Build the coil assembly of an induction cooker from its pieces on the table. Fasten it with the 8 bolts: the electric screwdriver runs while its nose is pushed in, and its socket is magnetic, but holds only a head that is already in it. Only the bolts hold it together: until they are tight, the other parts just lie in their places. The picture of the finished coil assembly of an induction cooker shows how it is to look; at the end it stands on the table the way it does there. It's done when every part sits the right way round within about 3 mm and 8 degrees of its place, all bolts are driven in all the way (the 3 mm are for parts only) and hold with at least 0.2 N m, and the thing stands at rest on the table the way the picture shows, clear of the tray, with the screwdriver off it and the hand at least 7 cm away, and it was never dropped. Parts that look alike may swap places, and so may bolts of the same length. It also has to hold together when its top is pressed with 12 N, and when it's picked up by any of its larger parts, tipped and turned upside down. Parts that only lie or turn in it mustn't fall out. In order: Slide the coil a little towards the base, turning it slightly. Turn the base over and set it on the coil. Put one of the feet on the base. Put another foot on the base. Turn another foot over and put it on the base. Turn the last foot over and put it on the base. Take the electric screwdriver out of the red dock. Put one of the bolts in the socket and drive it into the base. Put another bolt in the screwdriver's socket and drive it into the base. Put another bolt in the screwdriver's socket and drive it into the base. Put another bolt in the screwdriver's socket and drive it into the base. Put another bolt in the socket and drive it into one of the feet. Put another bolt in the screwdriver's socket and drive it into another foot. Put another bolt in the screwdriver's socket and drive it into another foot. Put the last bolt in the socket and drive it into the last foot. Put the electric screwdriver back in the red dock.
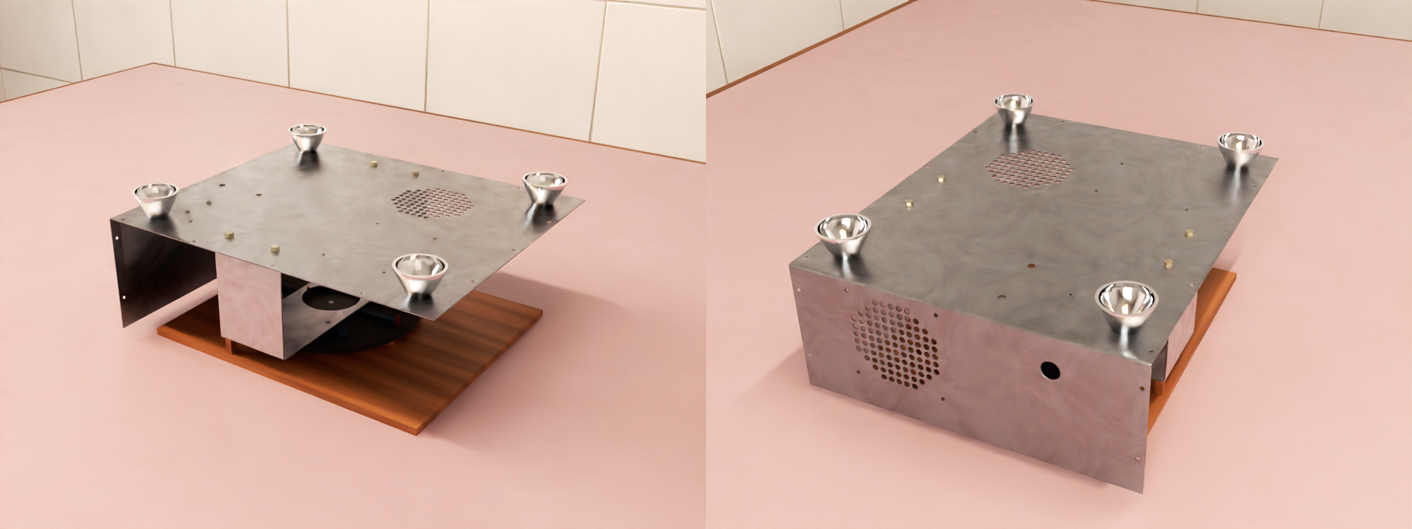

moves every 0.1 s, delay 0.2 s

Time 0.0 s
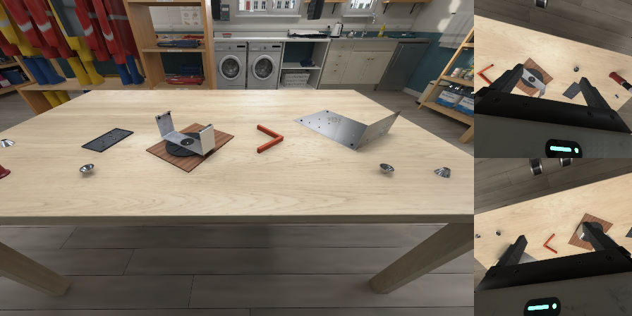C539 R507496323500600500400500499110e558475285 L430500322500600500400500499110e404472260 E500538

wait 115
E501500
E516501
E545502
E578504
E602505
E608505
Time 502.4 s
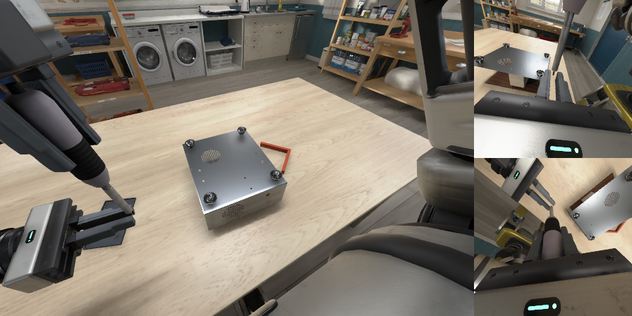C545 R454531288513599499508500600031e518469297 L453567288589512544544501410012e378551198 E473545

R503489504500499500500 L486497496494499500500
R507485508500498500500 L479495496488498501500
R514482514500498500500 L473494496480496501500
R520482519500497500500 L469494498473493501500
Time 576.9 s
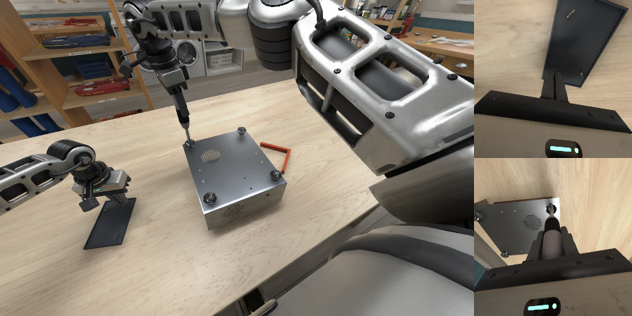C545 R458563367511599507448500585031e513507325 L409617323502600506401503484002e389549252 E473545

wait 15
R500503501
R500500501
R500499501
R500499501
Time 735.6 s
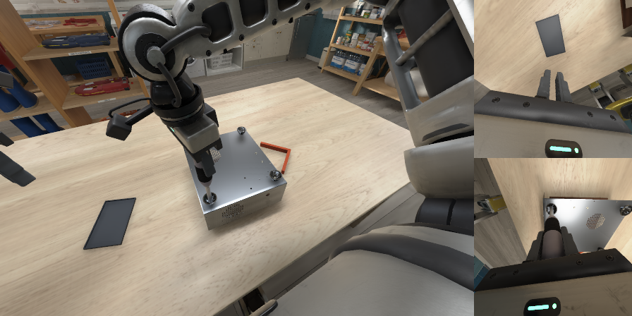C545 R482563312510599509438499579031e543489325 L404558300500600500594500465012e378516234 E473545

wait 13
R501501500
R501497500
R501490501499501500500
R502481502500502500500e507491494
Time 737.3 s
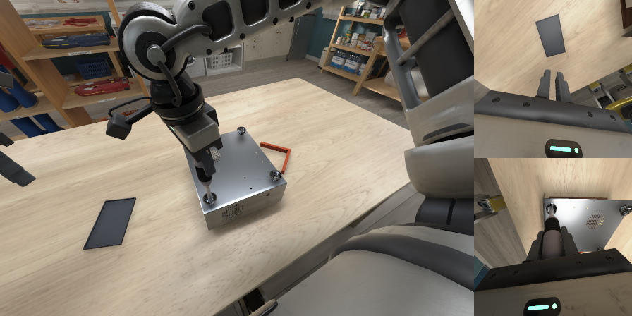C545 R482562312510599509438499579031e543489325 L404558300500600500594500465012e378516234 E473545

R506471507500506500500
R511469512500512500500
R518472520500518500500
R524477525500523500500
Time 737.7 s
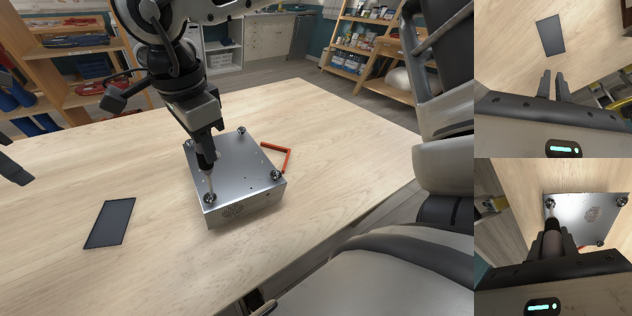C545 R484553314511599507444500583031e547486323 L404558300500600500594500465012e378516234 E473545

R529483529500525500500e531499495
R532488530500525500500
R529491529500521500500
R524493526501516499500
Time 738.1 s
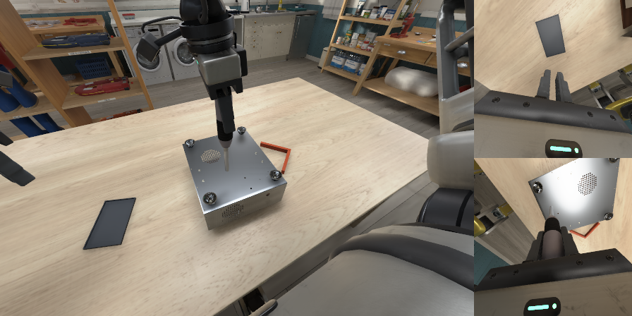C545 R495544326512599503475500597031e558485321 L404558300500600500594500465012e378516233 E473545

R517494519501511499500
R510496511500506500500
R504498505500502500500
R501499501
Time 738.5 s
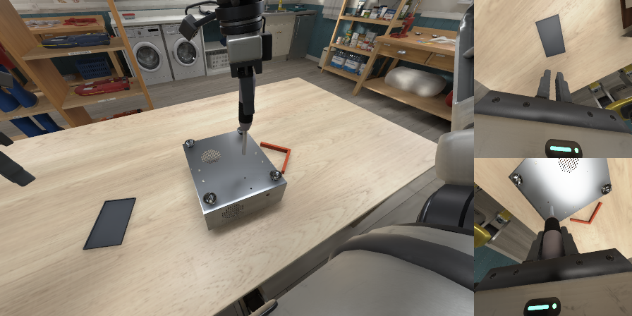C545 R504542335513599501497500600031e567487320 L404558300500600500594500465012e378516233 E473545

hold
hold
hold
hold
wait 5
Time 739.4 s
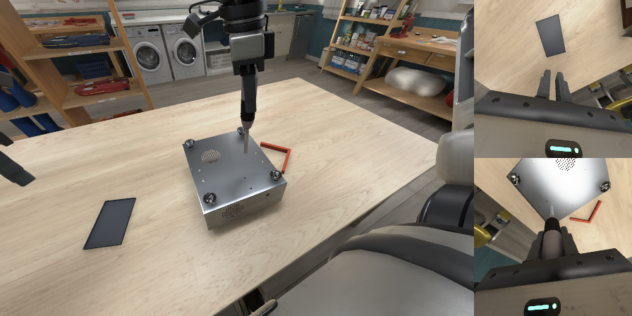C545 R505542336513599501498500600031e568488320 L404558300500600500594500465012e378516233 E473545

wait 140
R499499500 B496500504
R495499500500499500500 L497500496500499500500 B487500515
R488498498500497500500 L492499488500497500500 B475499529
R481498497501495500500e481494501 L487499480500495500500 B463499543
R477498497501495500500 L485499477500494500500e494500476 B453498554
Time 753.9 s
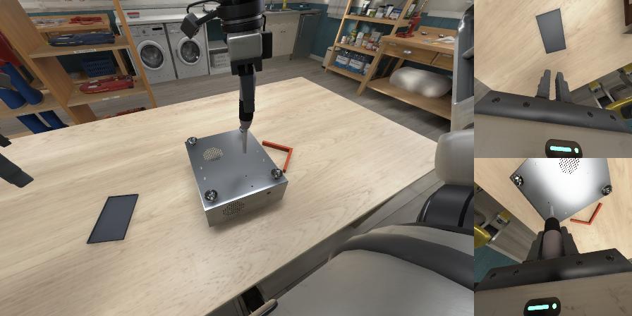C546 R503542336513599500497500600031e568487320 L403558298500600500594500466012e377516235 E473545

R478498497501495500500 L485499478500495500500 B445497563
R481499497500495500500 L489499481501496500500 B440496569
R486499497500496501500 L492499485500496500500 B437496573
R491499498 L494499491 B438496572
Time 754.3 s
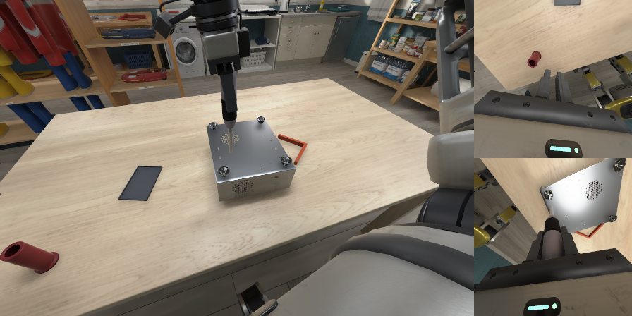C545 R494541335513599502489500599031e560485322 L397558290500600500596500473012e374516230 E473545

B441496569
R503500502 L503500503 B447496562
R509500503500502500500 L506500508500502501500 B455497553
R514500503500503500500 L509500514500503500500 B465498541
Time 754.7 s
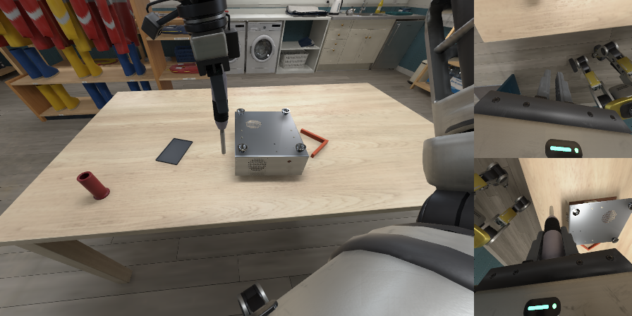C545 R491541335513599502486499599031e556485323 L394557287500600500597500476012e373517225 E473545

R518500503500504500500 L511501518500504500500 B476499528
R521499503499505500500 L513501521500505500500 B489500514
R522499502499506500500 L514501521499506500500 B498501507
R515500502 L510501516499504500500 B501500513
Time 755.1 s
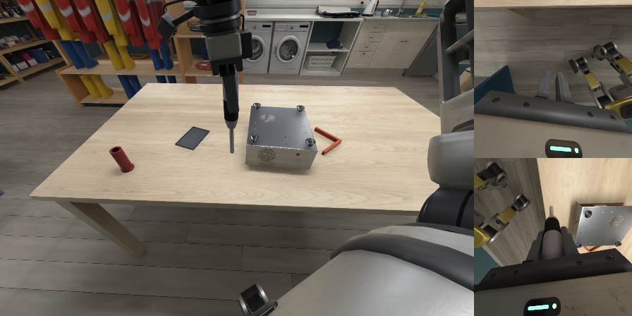C545 R497541336513599502491499600031e560486322 L398557293500600500596500471012e375516226 E473545

R502500501e501497498 L501500503500501500500 B501500526
R490498498500498499500 L493499490501497500500 B500500539
R481498498501496500500 L488500483501495500500 B499501549
R480499499501495500500 L487500482500495500500 B499500558
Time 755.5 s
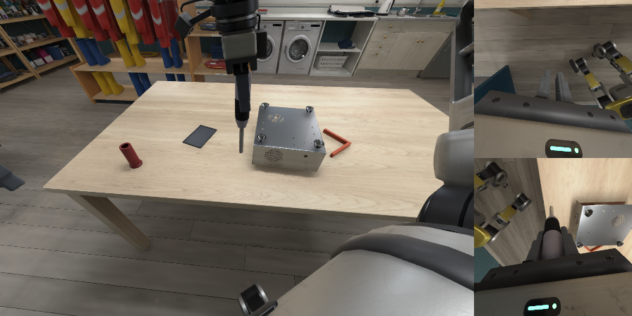C545 R501541336513599501495500600031e566486319 L401557296500600500595500468012e377516232 E473545

R483499499500495500500 L490500483500496500500 B499500566
R486500499500496500500 L492500486500496500500 B500500572
R488499498500497500500 L493500488500497500500 B500500575
R491499499500498500500 L495500491500498500500 B500500576
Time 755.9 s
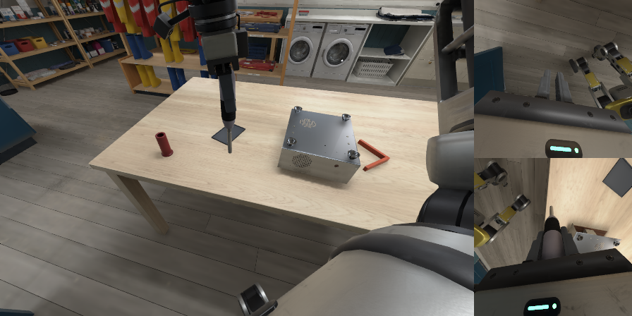C545 R494541336513599502488500599031e561485320 L397558289500600500597500474012e375517226 E473545

R496499499 L498500495 B500500575
B500500572
R503499501 L501500503 B500500567
R507499501500501501500 L504499506499502500500 B500500559
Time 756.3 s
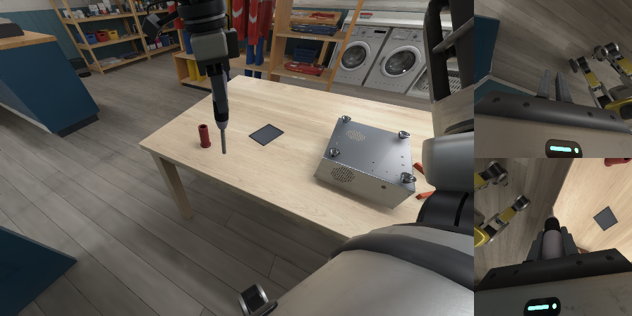C545 R490541335513599502486500599031e557485320 L395558286500600500597500477012e374518222 E473545

R510499501500503501500 L506500510499503500500 B500500550
R514500501500504500500 L508500513500503500500 B500500540
R516500501500504500500 L510500515500504500500 B500500529
R518499501500504500500 L512500517500505500500e505494518 B500500517
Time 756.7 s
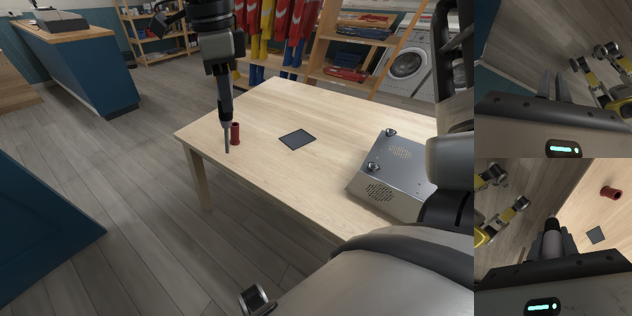C545 R494541336513599502489500599031e558485321 L397558289500600500597500474012e375517224 E473545

R520499501500505500500 L513500518500505500500 B502500506
R519499500500505500500 L512499517500505500500 B509500500
R514499500500504500500 L509500513500504500500 B519500499
R507500501e507498497 L505501509 B531500500
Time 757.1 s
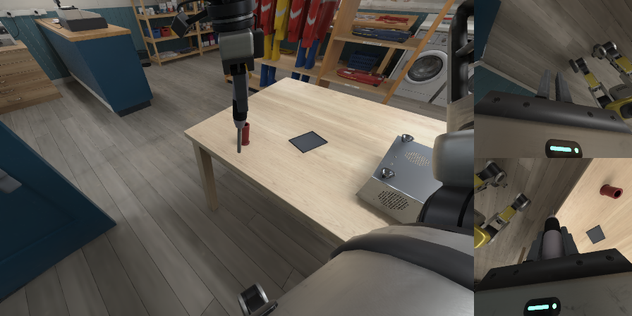C545 R502541336513599501495499600031e564487321 L402557297500600500594500467012e377515229 E473545

R502500501 B542500500
R500500501 B551500500
B558500500
B562500500
